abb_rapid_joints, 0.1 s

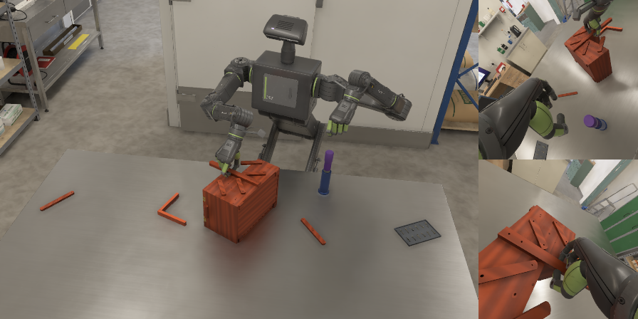R joints 82 2 -60 62 36 -92 61, 642 2 943, 1 5 -100, 98 -22 0, 8, tips 17 31 106, 18 63 107, 6 45 63, -10 43 56, -22 42 50. L joints 98 75 -56 112 93 -94 24, 410 331 1078, 0 0 -100, -97 26 0, 19, tips 17 -23 107, 17 -71 108, 7 -44 74, -10 -40 66, -22 -39 59. Torso joints 310. Base. Camera 1953 591 2090, -74 -31 -60, -40 92 1
T_ROB_R: MoveAbsJ [82.5,1.8,-59.9,62.1,35.5,-92.4,60.7], vmax, fine, tool0;
T_ROB_R: g_MoveTo 7.9;
T_ROB_R: Set_thumb [17.4,30.8,106.2];
T_ROB_R: Set_index [18.4,62.6,106.6];
T_ROB_R: Set_middle [6.3,44.8,63.0];
T_ROB_R: Set_ring [-10.1,42.9,55.7];
T_ROB_R: Set_little [-22.2,41.8,50.4];
T_ROB_L: MoveAbsJ [98.4,74.8,-56.5,112.3,93.3,-93.6,23.9], vmax, fine, tool0;
T_ROB_L: g_MoveTo 19.0;
T_ROB_L: Set_thumb [16.9,-23.4,106.5];
T_ROB_L: Set_index [16.8,-70.8,107.6];
T_ROB_L: Set_middle [6.6,-44.0,73.7];
T_ROB_L: Set_ring [-9.8,-40.5,65.6];
T_ROB_L: Set_little [-21.6,-39.3,59.3];
Set_torso [309.8];
Set_base [0.0,0.0,0.0];

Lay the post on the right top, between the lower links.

T_ROB_R: g_MoveTo 0.0;
T_ROB_R: Set_thumb [17.4,34.8,104.2];
T_ROB_R: Set_index [18.4,58.6,104.6];
T_ROB_R: Set_middle [6.3,44.6,63.1];
T_ROB_R: Set_ring [-10.2,42.3,55.9];
T_ROB_R: Set_little [-22.0,41.8,50.5];
T_ROB_L: Set_thumb [16.2,-23.2,106.5];
T_ROB_L: Set_index [16.5,-70.8,107.5];
T_ROB_L: Set_middle [6.6,-44.0,73.8];
T_ROB_L: Set_ring [-9.8,-40.6,64.9];
T_ROB_L: Set_little [-21.5,-39.3,59.4];
Set_base [0.0,0.2,0.0];
